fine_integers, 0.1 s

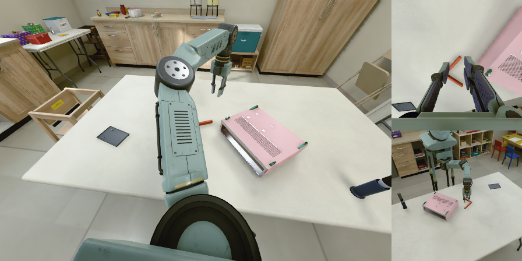R 858 -18 188, -7 3 -100, -45 -90 0, 30. Base. Camera 233 11 573, 65 9 -75, 13 -99 0
85835,-1818,18796,-30393,7155,1206,3026,0,0,0

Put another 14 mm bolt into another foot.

85485,2977,18796,-30968,4488,1227,2732,-1,1,-1
